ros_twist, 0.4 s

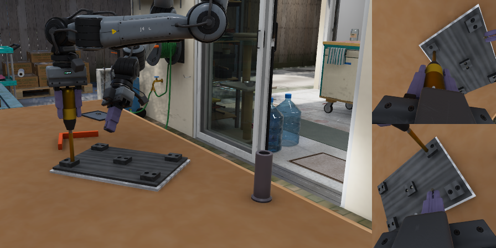R 310 4 87, 39 49 -78, 46 -84 -30, 2. L 433 101 163, 0 2 -100, -100 -6 0, 35. Base. Camera 517 1144 400, -36 -90 -26, -93 37 1

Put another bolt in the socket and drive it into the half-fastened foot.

right_twist: {linear: {x: 0.033, y: 0.172, z: -0.050}, angular: {x: -0.30, y: -0.63, z: 0.69}}
right_gripper: {position: 0.000}
left_twist: {linear: {x: 0.000, y: 0.000, z: -0.005}, angular: {x: 0.00, y: 0.00, z: 0.00}}
left_gripper: {position: 0.026}
cmd_vel: {linear: {x: 0.000, y: 0.000}, angular: {z: 0.000}}
